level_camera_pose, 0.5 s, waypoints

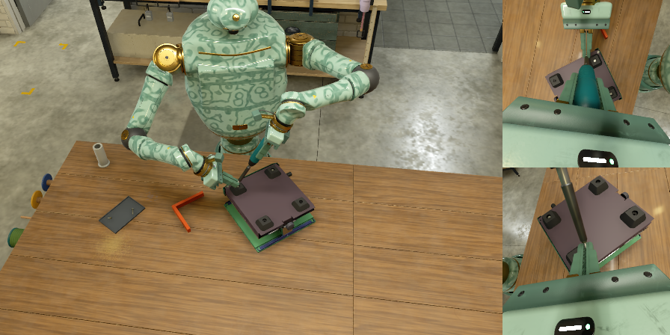R -93 1210 1054, 74 68 6, 9 -1 -100, 3. L -1 1068 1062, -48 88 -5, 12 12 99, 31. Base. Camera 1385, -2 73 68, 100 3 0
R477802514574568506509499400003 L500767516452588495512512599031 B500500500

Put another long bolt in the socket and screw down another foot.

R477803513581558506509499400000 L500767516453588496463485592021 B500501500
